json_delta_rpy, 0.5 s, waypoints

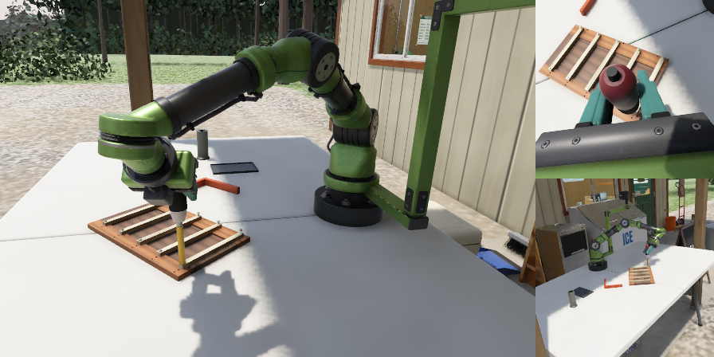R 401 177 151, -23 -76 -61, -96 28 2, 34. Camera 393 787 382, -22 -92 -33, -97 22 2

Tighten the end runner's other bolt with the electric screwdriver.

{"arm": {"position": {"x": -55.6, "y": -36.1, "z": -8.2}, "rotation": {"roll": 14.1, "pitch": -20.7, "yaw": -1.3}, "grip": 0.27}}
